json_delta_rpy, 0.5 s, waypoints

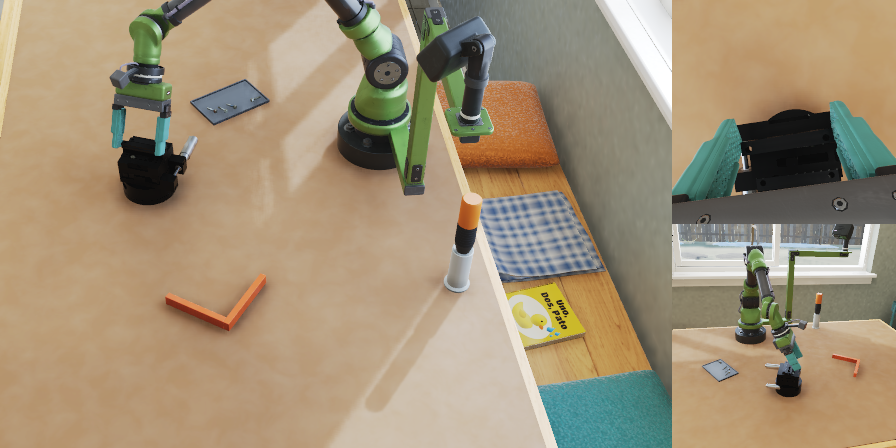R 489 122 135, 17 47 -87, 94 -35 -1, 74. Camera 364 1585 1354, -13 -70 -70, -99 14 4

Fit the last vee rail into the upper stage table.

{"arm": {"position": {"x": 2.2, "y": -2.5, "z": -10.1}, "rotation": {"roll": -0.1, "pitch": -0.2, "yaw": -0.7}, "grip": 0.69}}
